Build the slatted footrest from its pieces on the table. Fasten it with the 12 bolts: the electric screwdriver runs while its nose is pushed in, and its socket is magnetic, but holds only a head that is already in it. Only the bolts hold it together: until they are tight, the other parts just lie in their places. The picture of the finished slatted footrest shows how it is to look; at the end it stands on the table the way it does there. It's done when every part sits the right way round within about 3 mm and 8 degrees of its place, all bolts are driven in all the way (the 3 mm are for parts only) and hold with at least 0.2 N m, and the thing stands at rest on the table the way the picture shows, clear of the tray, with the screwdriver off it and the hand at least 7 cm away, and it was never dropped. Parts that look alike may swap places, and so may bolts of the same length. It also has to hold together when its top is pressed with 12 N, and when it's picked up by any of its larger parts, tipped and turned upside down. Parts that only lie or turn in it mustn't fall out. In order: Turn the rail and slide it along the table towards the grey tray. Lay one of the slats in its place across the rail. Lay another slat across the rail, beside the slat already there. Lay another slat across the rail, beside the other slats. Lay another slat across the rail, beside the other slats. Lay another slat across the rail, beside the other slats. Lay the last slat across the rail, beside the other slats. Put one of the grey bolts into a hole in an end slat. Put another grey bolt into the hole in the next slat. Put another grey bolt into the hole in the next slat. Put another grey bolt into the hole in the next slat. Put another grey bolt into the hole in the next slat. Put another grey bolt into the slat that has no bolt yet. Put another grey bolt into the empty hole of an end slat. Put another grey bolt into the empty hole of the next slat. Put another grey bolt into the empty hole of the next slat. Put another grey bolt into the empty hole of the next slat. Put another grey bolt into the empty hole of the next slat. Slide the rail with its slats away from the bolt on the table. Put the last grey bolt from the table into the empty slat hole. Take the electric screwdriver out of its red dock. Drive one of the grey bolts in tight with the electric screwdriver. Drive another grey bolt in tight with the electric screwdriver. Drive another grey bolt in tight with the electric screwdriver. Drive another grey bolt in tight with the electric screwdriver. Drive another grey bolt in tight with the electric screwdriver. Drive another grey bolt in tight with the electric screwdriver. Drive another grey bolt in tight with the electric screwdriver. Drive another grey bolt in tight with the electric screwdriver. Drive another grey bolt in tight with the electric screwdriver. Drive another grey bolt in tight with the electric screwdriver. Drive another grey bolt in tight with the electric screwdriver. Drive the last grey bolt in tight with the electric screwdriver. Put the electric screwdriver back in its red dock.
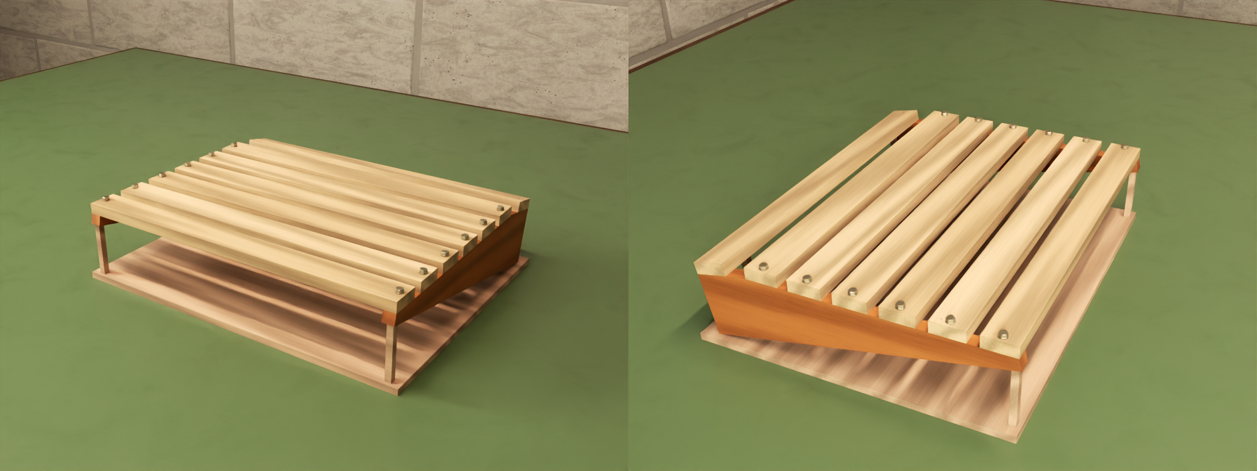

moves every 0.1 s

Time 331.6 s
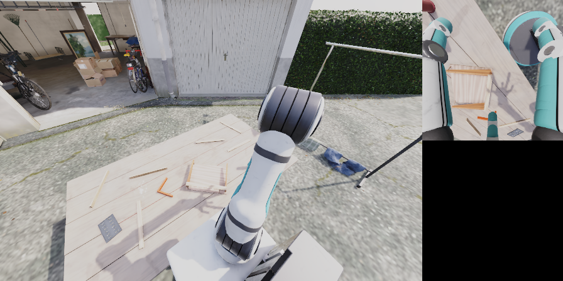C544 R578671372500600499418500443158t500410647i585472647m553573647r447573647l415472647e537541306 E465544

R500499499
hold
hold
R499500500
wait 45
E501500
E514508
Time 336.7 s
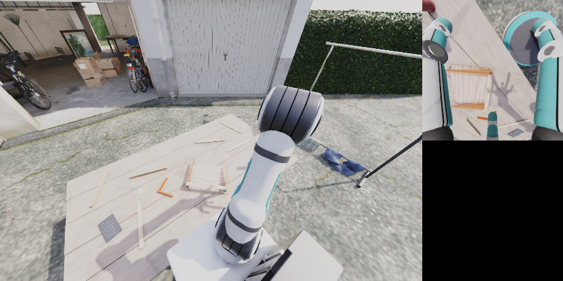C544 R578671372500600499418500443158t500410647i585472647m553573647r447573647l415472647e538541307 E465544

E541522
E572538
E592549
E591548
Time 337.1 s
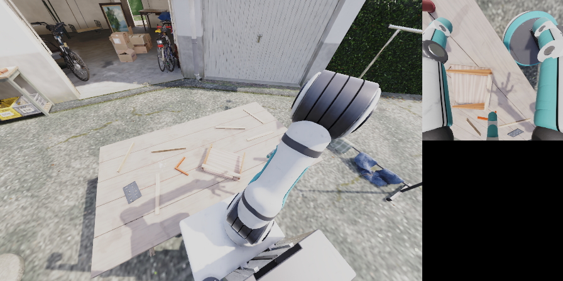C551 R610668350500600499407500464158t500410647i585472647m553573647r447573647l415472647e555538296 E478551

E568536
hold
hold
hold
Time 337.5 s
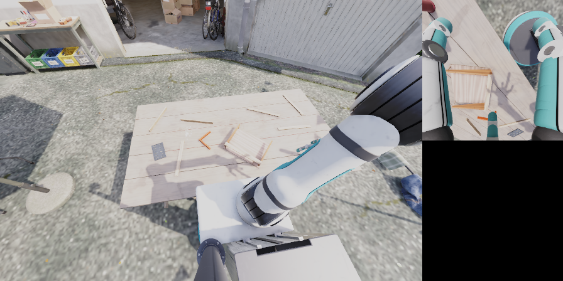C558 R635665323500600499401500486158t500410647i585472647m553573647r447573647l415472647e570536283 E491558

hold
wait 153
Ri502499499l498499499
Ri510497495l490497495
Ri519494489l481494489
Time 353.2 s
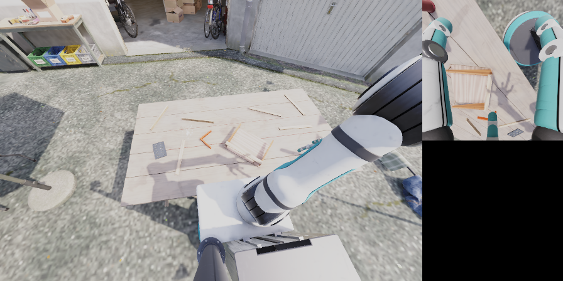C558 R636665322500600499401500487158t500410647i588471646m553573647r447573647l412471646e570536283 E492558

Ri518494489l482494489
Ri516495489l484495489
Ri512496491l488496491
hold
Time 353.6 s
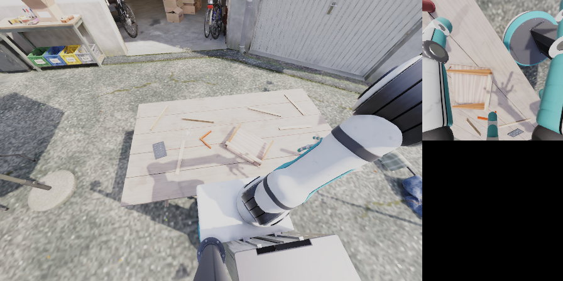C558 R636665322500600499401500487158t500410647i611464631m553573647r447573647l389464631e570536283 E492558

hold
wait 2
B498500500
B488500500
B472500500
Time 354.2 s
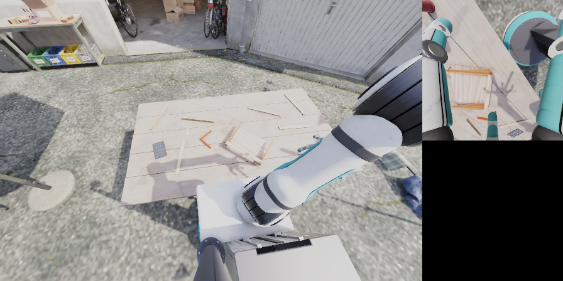C558 R636665321500600499401500487158t500410647i613463629m553573647r447573647l387463629e570536281 E492558

B459500500
B454501500
B460501500
B475500500
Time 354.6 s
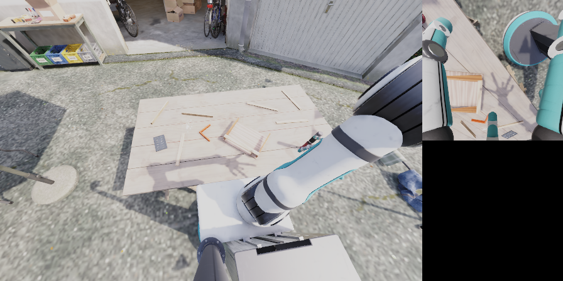C558 R636665322500600500401500487158t500410647i613463629m553573647r447573647l387463629e570536284 E492558

B492502500
B500508500
B501518500
B499529500
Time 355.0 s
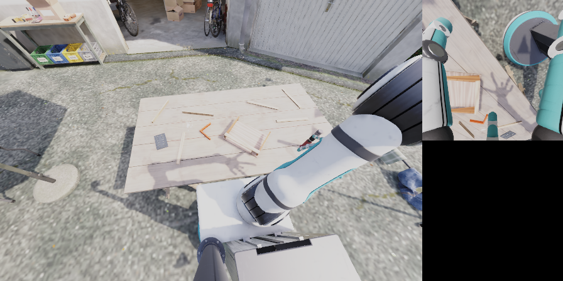C558 R635666322499600499401499487158t500410647i613463629m553573647r447573647l387463629e569536281 E492558

B498539500
B497547500
R499499499 B496553500
B496558500
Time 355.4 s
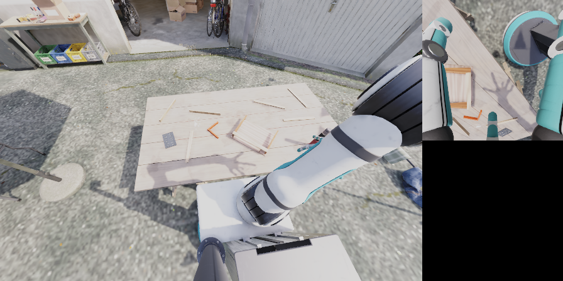C558 R635665322500600499401500487158t500410647i613463629m553573647r447573647l387463629e569536282 E492558

B497562500
B497564501
B496564501
B496562500
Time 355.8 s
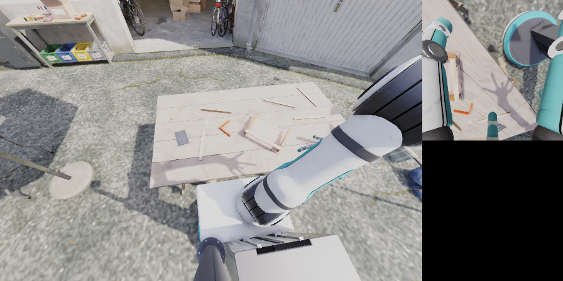C558 R636665322500600499401500487158t500410647i613463629m553573647r447573647l387463629e570536282 E492558

B497559500
B497554500
B497548500
B498540500
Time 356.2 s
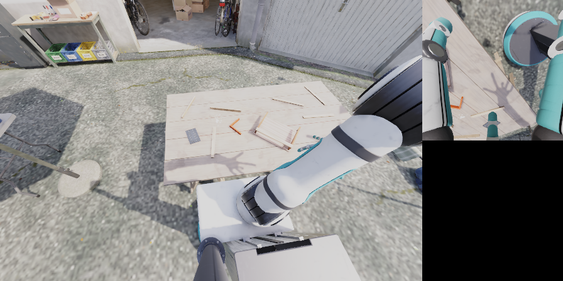C558 R636665322500600499401500487158t500410647i613463629m553573647r447573647l387463629e568536282 E492558

B498530501
B499520501
B499510500
hold
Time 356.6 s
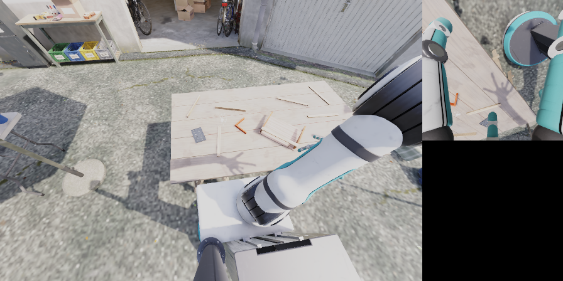C558 R637665322500600499401500487158t500410647i613463629m553573647r447573647l387463629e571536283 E492558

hold
hold
hold
hold
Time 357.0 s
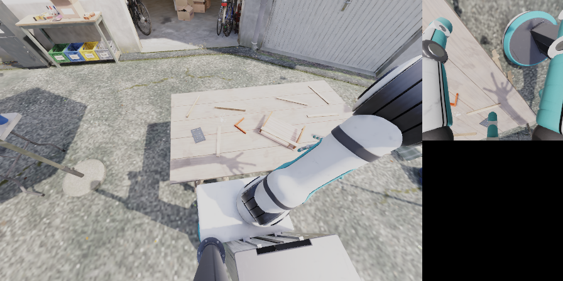C558 R636665322500600499401500487158t500410647i613463629m553573647r447573647l387463629e570536282 E492558

hold
hold
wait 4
R499501500
R499506500e500506500
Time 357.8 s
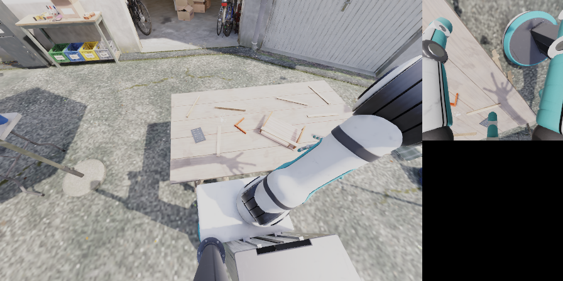C558 R636665322500600499401500487158t500410647i613463629m553573647r447573647l387463629e570536283 E492558

R499513499e500514500
R500519499e499521499
R500523500e499525499
R499528500e499530499
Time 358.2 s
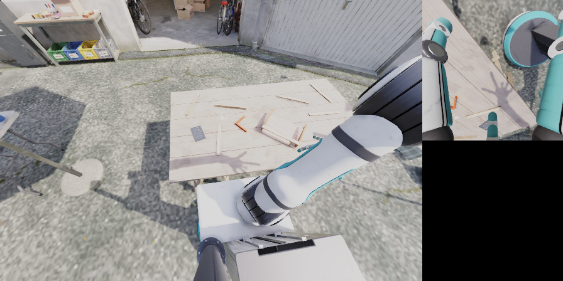C558 R636666322500600499401500487158t500410647i613463629m553573647r447573647l387463629e570536283 E492558

R499532500e498534499
R500534499e497538498
R500533499e495541497
R500532500e492543495
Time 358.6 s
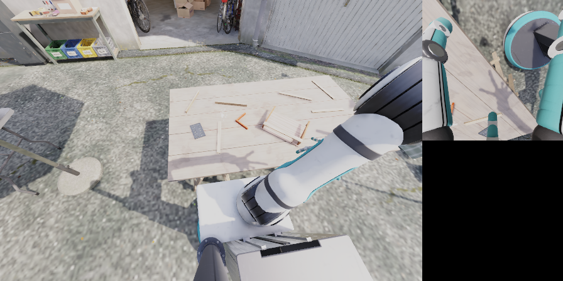C558 R636670322500600500401500487158t500410647i613463629m553573647r447573647l387463629e573537284 E492558

R499529500e490544494
R499525500e488542492
R500519500e486538492
R500513500e486532492
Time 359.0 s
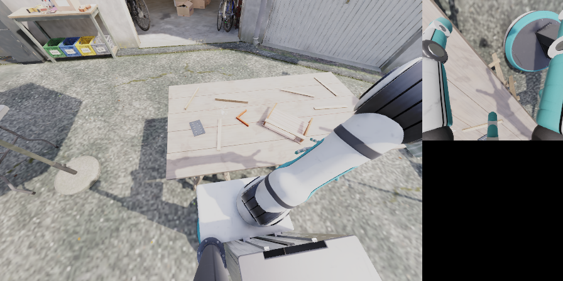C558 R636671322500600500401500487158t500410647i613463629m553573647r447573647l387463629e573537284 E492558

Re488524492
Re490515494
hold
hold
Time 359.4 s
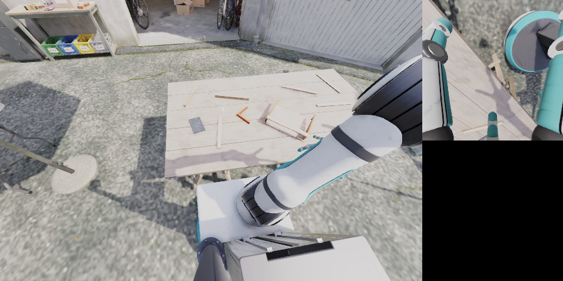C558 R636664322500600500401500487158t500410647i613463629m553573647r447573647l387463629e570535282 E492558

hold
hold
hold
hold
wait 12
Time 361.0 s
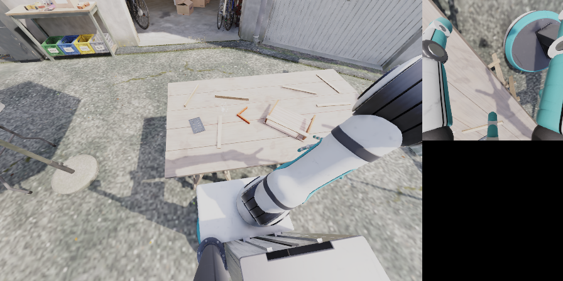C558 R636665322500600499401500487158t500410647i613463629m553573647r447573647l387463629e570536282 E492558

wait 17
Rt500501500m499499500r501499500
R499501504500503500500t500505500m497496500r503496500
R498502511500508500500t500508500m495494500r505494500
R496503522500515500500t500510500m494492500r505492500
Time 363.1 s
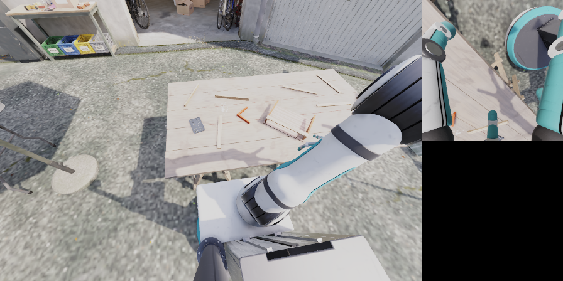C558 R635666325500600499400500495151t500417647i613463629m549567647r451567647l387463629e571536284 E492558

R495504532500521500500t500510500m494492500r506492500
R493506542500527500500t500508500m494492500r506492500
R491507548500532500500t500506500m494492500r506492500
R490507551501535500500t500505500m494491500r506491500
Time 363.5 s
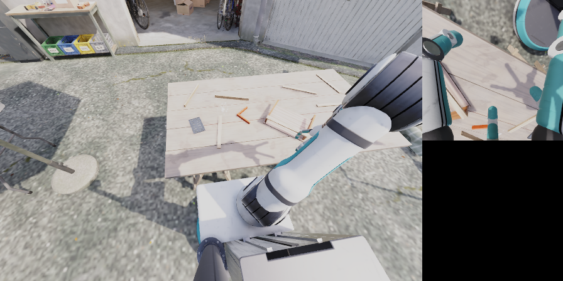C558 R633668341500600499405500530130t500426647i613463629m542559647r457559647l387463629e573540292 E492558

R491507552501535500500t500506500m494491500r506491500
R491507551501535500500t500507500m494491500r506491500
R491507551501535500500t500507500m493491500r507491500
R491507550501535500500t500508500m493491500r507491500
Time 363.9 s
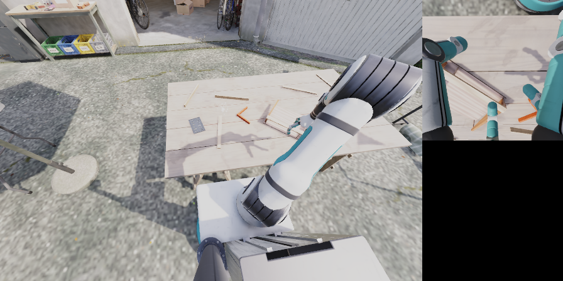C558 R629672365500600499437500578104t500435647i613463629m534547647r466547647l387463629e576546303 E492558

R491508550501535500500t500508500m493491500r507491500
R490509551501535500500t500508500m493491500r507491500
R489509551501535500500t500508500m493490500r507491500
R490509551501535500500t500509500m493490500r507490500
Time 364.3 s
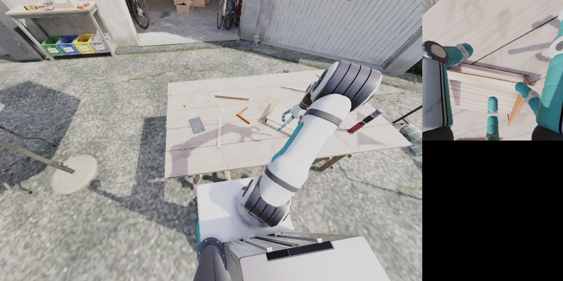C558 R626676388500600499484501599080t500445647i613463629m526536647r474536647l387463629e577556316 E492558

R490508550501535500500t500510500m493490500r507490500
R490508550501535500500t500510500m497495500r504494500
R491507550501535500500t500511500m496495500r504495500
R492507546501532500500t500511500r503496500
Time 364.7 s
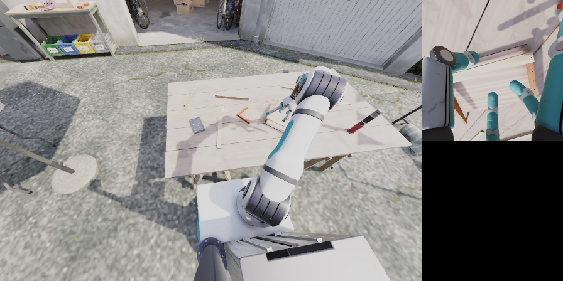C558 R622680409500600499535501594058t500458647i613463629m520528647r480528647l387463629e577569328 E492558

R493506540501527500500t500511500
R495504529501520500500t500507498i499500501m496494498r504494498l501500501
R497502519501514500500t500516494i497501503m491487494r509488494l503501503
R499500509501508500500t500502500i500500499m501500500r499501500l500500499
